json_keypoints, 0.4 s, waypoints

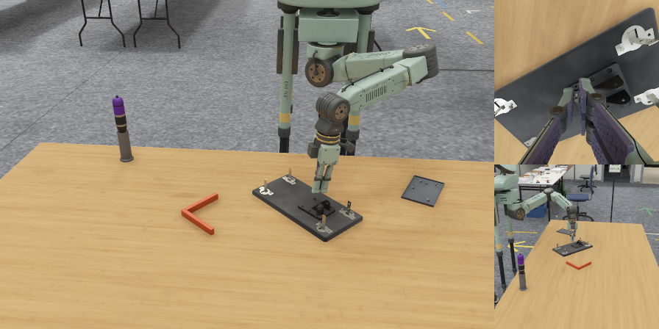R 695 -22 67, 4 -8 -100, 96 29 1, 6. Base. Camera 1840 -105 788, -86 -10 -50, -10 99 -1
{"arm": {"points": [690.8, -12.1, 186.6, 683.0, -25.6, 67.0, 707.5, -18.1, 67.3]}, "base": [0.0, 0.0, 0.000]}

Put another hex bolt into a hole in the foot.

{"arm": {"points": [690.8, -12.6, 178.2, 685.5, -25.1, 58.5, 704.6, -19.3, 58.7]}}
